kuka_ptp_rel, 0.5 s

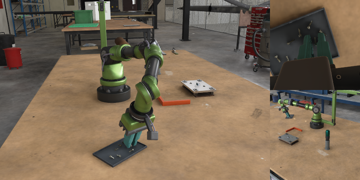R joints 60 77 -64 54 -95 -117 -5, 17 -492 782, -19 38 -91, 89 46 0, 12. Camera -70 -1216 1199, 14 94 -32, 99 -15 -2

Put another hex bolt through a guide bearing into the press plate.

PTP_REL {A1 0.21, A2 0.16, A3 0.06, A4 -0.29, A5 0.00, A6 0.00, A7 0.04}
GRIP(8.5)
